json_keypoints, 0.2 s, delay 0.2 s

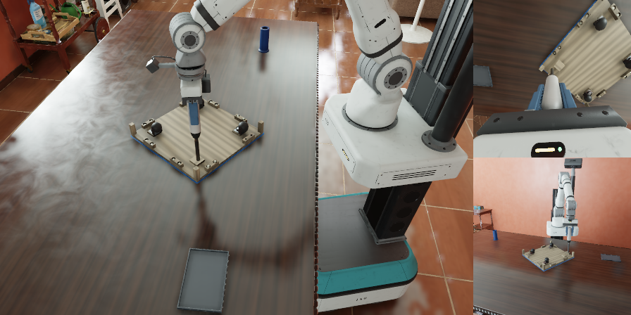R 587 47 200, 0 0 -100, -8 -100 0, 30. Base. Camera 612 829 776, -13 -72 -68, -99 17 0
{"arm": {"points": [586.1, 47.4, 320.4, 588.7, 72.3, 200.4, 584.6, 22.5, 200.4]}, "base": [0.0, 0.0, 0.000]}

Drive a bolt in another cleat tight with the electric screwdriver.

{"arm": {"points": [559.6, 56.4, 313.9, 562.3, 66.1, 193.9, 558.5, 46.4, 193.9]}}
